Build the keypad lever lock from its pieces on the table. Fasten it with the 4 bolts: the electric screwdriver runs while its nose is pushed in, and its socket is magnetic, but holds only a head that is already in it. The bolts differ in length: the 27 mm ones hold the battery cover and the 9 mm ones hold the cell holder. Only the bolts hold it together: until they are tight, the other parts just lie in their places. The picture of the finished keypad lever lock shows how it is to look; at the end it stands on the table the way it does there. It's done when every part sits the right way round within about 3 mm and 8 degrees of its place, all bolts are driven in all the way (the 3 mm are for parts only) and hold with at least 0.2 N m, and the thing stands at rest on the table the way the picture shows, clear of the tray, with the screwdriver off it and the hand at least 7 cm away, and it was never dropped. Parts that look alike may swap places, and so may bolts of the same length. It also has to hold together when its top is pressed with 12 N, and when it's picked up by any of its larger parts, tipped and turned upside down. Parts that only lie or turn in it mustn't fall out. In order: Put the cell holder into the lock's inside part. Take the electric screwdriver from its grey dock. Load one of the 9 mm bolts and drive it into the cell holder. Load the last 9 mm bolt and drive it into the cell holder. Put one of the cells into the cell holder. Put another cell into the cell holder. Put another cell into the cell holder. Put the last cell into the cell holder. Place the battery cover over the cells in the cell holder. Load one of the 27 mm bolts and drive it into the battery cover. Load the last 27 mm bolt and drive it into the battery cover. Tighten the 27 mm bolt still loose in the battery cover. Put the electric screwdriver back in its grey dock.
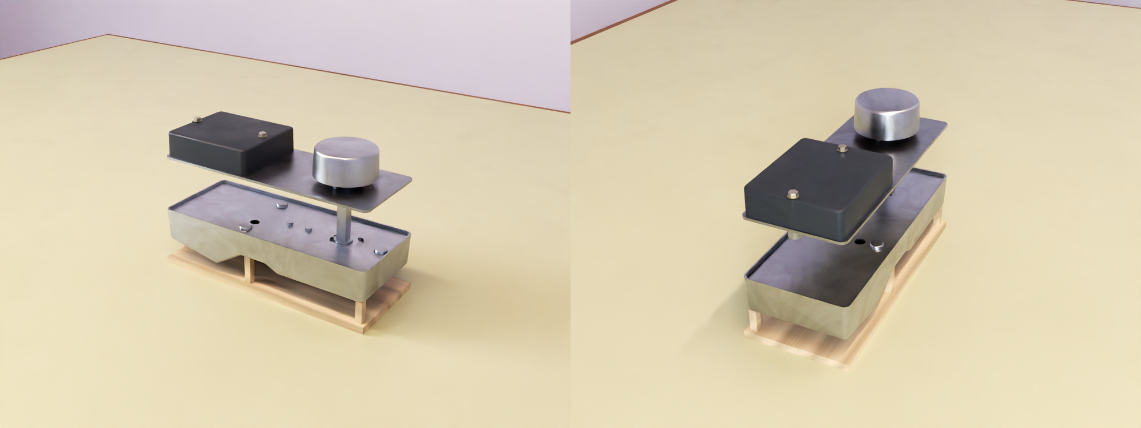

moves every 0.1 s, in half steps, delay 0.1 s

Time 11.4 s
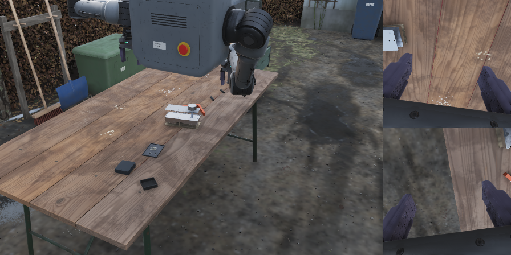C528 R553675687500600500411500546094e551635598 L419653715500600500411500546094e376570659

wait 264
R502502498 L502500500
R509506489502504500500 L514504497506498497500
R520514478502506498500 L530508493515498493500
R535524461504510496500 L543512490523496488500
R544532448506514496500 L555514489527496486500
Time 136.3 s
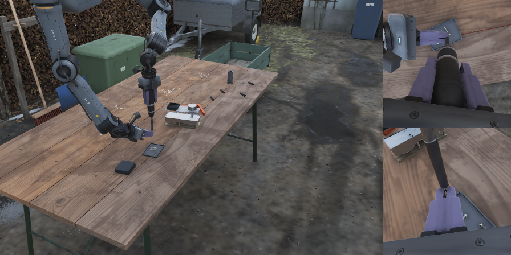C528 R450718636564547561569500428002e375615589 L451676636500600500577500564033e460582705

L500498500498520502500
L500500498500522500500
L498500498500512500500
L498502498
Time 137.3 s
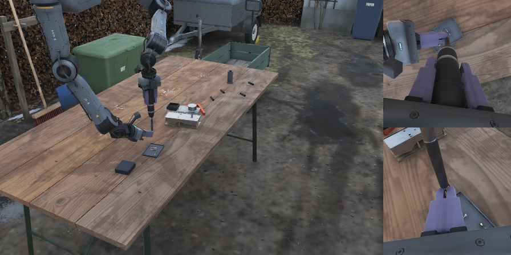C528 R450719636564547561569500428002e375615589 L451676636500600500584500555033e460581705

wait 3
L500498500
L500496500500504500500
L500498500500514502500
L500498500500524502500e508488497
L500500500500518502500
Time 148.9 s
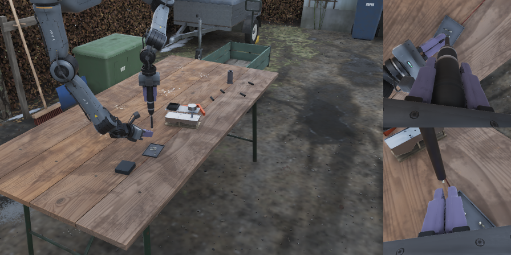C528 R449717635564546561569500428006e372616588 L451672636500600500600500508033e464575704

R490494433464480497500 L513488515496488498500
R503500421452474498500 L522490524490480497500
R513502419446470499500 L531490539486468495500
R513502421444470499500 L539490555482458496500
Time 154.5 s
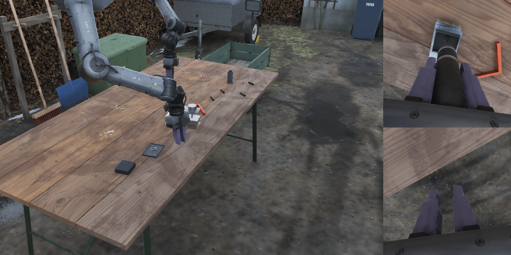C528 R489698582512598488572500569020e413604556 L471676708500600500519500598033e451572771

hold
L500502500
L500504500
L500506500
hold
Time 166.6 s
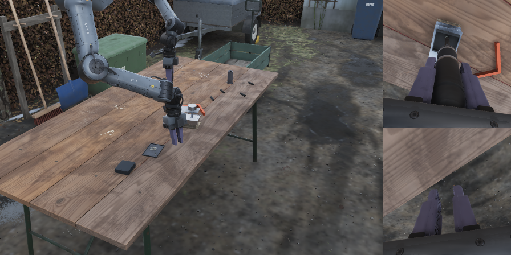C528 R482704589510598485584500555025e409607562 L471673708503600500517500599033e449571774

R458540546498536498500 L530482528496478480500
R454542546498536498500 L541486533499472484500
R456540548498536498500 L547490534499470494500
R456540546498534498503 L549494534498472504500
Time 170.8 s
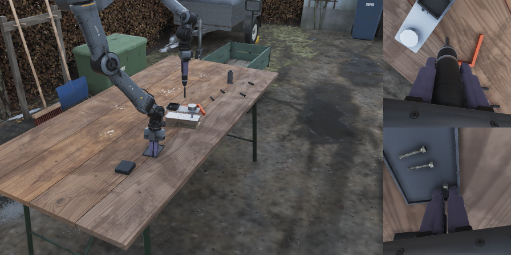C528 R454739619494597476598501478009e412614599 L490670723500600500476500597033e451567775

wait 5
R506504497500502498497
hold
hold
hold
R504504500500500500500
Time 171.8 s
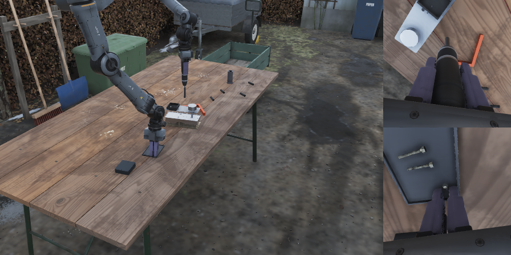C528 R454739619494597476597500477007e412614599 L490670723500600500476500597033e451567775

R500504500500500500497
hold
hold
R498504500500500500508
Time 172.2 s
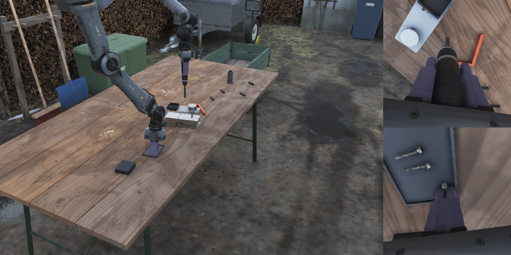C528 R454739619494597476597500477002e412614599 L491670723501600500476500597033e451567775

hold
hold
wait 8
R500502500500500500506
R500490500
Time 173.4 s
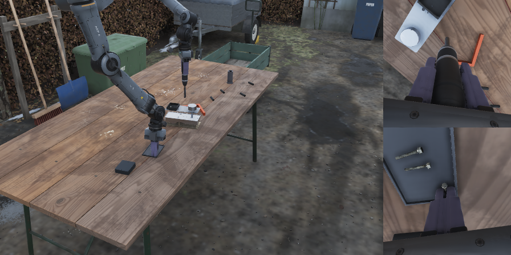C528 R454739619494597476597500477002e412614599 L491670723501600500476500597033e451567775

R500476500
R498472500
R500478500
R500488500
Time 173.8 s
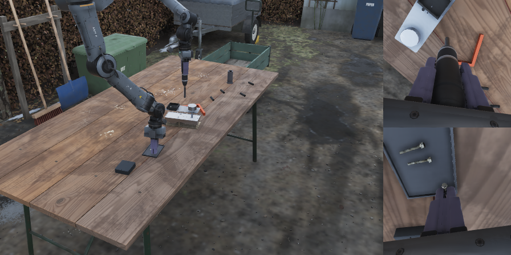C528 R454735619494597476597500477002e408615595 L491670723500600500476500597033e451567775

hold
hold
hold
hold
hold
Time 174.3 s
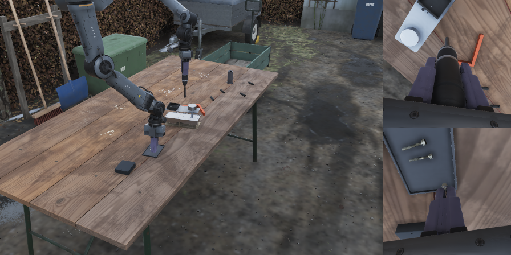C528 R454734619494597476597500477002e407615594 L491670723501600500476500597033e451567775

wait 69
R502500502
R514492501504500496500 L499494494501506494500
R528484502507502489500 L497490484503512486500
R546476500509506485500e496498472 L492488473502516480500
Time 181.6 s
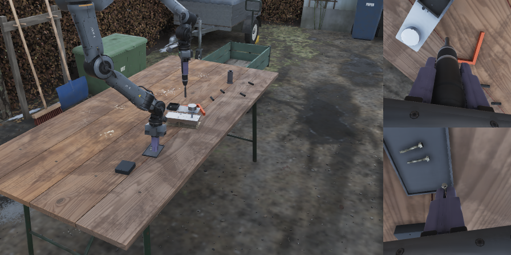C528 R457732619498598479597497477002e406615592 L490669721506600501480500598033e450567776

R563468505512508479500 L489486465502520478500e495496508
R579460507518510472500 L488486451502524478500
R581456509522510470500e477498486 L485490437500528480500
R580458521531512467500 L478494426501530484500
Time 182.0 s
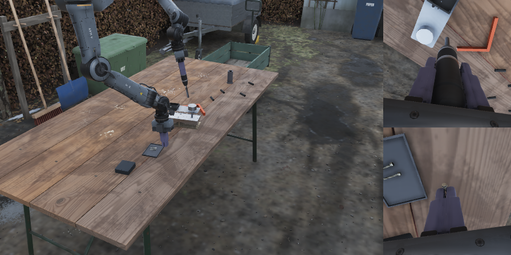C528 R473723620515598491593483468002e403615587 L487667711522597500498501600033e449568776

R569464534541512466500 L479490419501528488500
R544472546549512468500 L477492414500526496500
R517480559556510471500e449504516 L472496410500524502500e535522443
R490492569560506475500 L470504412503522508500
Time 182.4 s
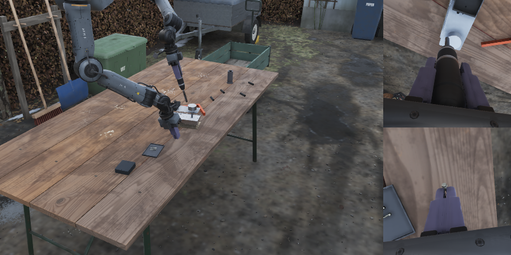C528 R483717628535592518586476455002e398615587 L483666694526596496516500599033e452572770

R470502575562504479500 L472508412503522512500
R456508576563502483500e488500529 L474508410503520516500
R448510577561502487500 L475506414506518518500
R454506568553500489500 L475504416508516519500e533514395
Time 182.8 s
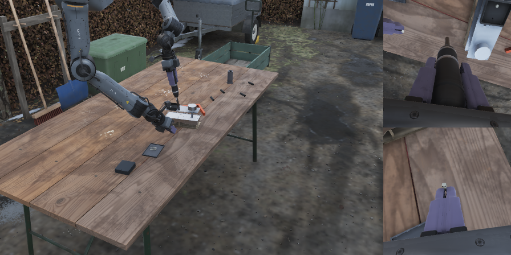C528 R476718644548569554581487443002e391616592 L477668675516599495532500595033e461577753

R466502553543500490500 L475506418508516517500
R477500536532500493500 L478508428505514516500e522498408
R484500523520500496500 L479510444505510514500e522488424
R491500511 L489510467503506508500
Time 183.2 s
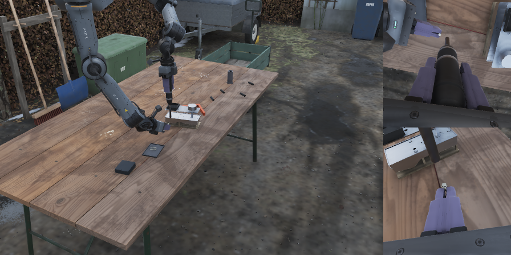C528 R470718654553548570580499441002e401615595 L471670658502600499542500591033e467580731

L495512486
L498510498
hold
R502500500
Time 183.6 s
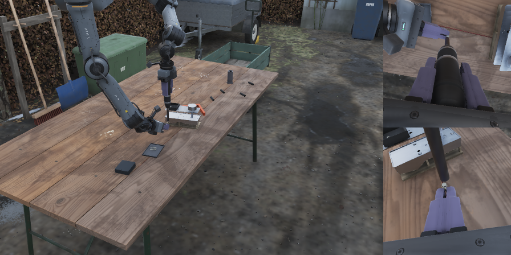C528 R469718655553546571581500441002e403615596 L470673655500600500544500590033e468579725

hold
hold
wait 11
L498502502
L496508504
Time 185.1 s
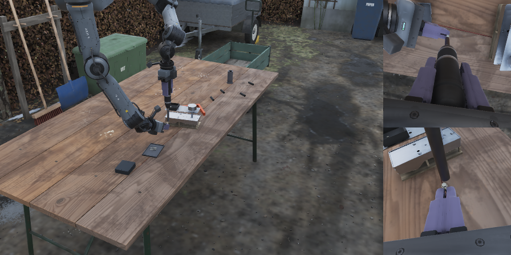C528 R469718655553546571581500441002e403615596 L470673655500600500544500590033e468579725

L494512504
L498510502
L500506500
L502502502
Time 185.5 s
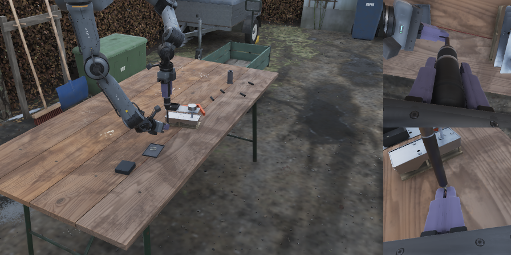C528 R469718655553546571581500441002e403615596 L470675656500600500544500590033e467581725

L500500502
L498500500
hold
L498500496
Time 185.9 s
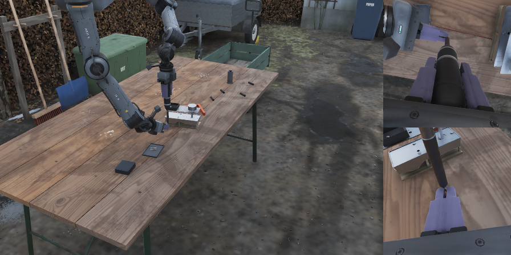C528 R469719655552546571581500441002e403615596 L469676656500600500544500590033e467581725

hold
L502498498
hold
L504498500
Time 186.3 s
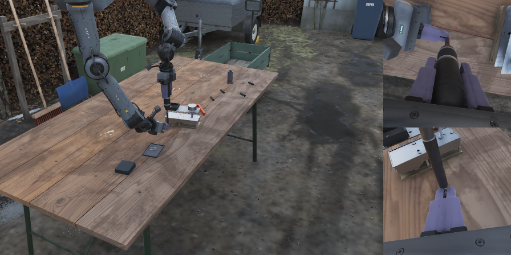C528 R469719655552546571581500441002e404615596 L470676656500600500544500590033e467581725

R500498500 L502500502
L500500504
hold
R500498500502500498500
